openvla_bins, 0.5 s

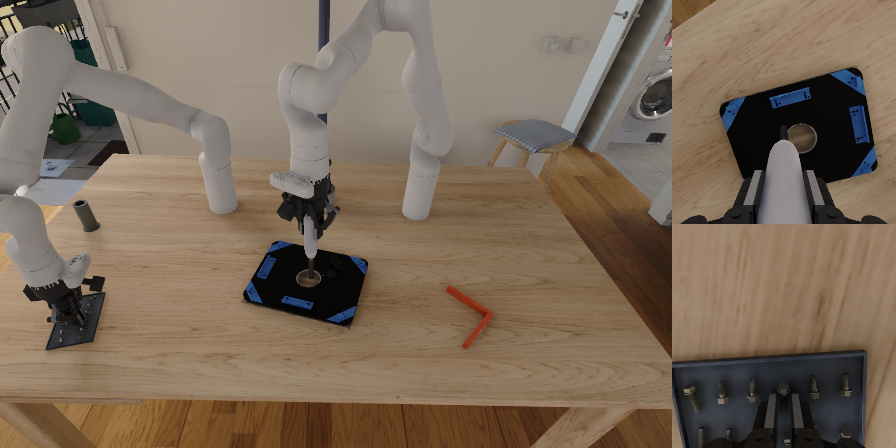R -617 217 877, -4 76 64, 19 64 -75, 8. L -56 7 820, -4 76 65, -86 -35 36, 30. Camera 783, 4 -77 -64

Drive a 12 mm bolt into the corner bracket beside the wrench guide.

127 129 129 128 128 128 27 128 128 128 128 128 128 1
